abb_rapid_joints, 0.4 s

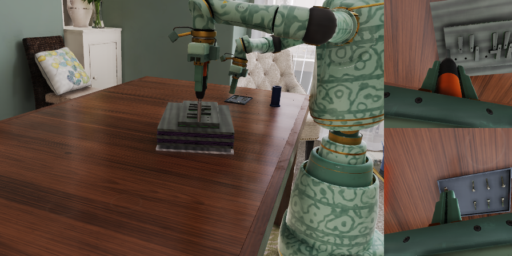R joints 80 24 -82 102 95 -106 110, 499 -57 52, 15 5 -99, 0 -100 -5, 2. L joints 109 85 -91 89 130 -118 43, 435 562 191, 0 0 -100, 0 -100 0, 30. Torso joints 245. Base. Camera 108 1500 391, 33 -89 -31, -93 -36 4
T_ROB_R: MoveAbsJ [79.7,23.7,-82.3,101.7,95.4,-106.1,109.9], vmax, fine, tool0;
T_ROB_R: g_MoveTo 1.6;
T_ROB_L: MoveAbsJ [108.8,85.4,-90.9,88.9,130.2,-118.2,43.4], vmax, fine, tool0;
T_ROB_L: g_MoveTo 30.1;
Set_torso [245.1];
Set_base [0.0,0.0,0.0];

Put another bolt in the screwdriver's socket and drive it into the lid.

T_ROB_R: MoveAbsJ [74.3,19.6,-84.3,109.9,57.0,-96.7,111.0], vmax, fine, tool0;
T_ROB_R: g_MoveTo 0.0;
T_ROB_L: MoveAbsJ [108.4,85.5,-91.2,89.0,129.6,-117.3,42.9], vmax, fine, tool0;
T_ROB_L: g_MoveTo 0.0;
